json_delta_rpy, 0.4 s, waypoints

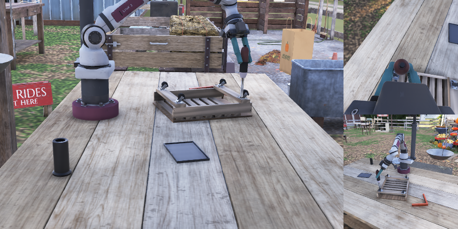R 545 10 213, 21 -53 -82, -93 -38 1, 29. Camera 271 -1607 475, 1 96 -28, 100 0 2

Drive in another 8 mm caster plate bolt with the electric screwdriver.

{"arm": {"position": {"x": -0.7, "y": -0.8, "z": -0.7}, "rotation": {"roll": -0.2, "pitch": -0.6, "yaw": 0.0}, "grip": 0.00}}
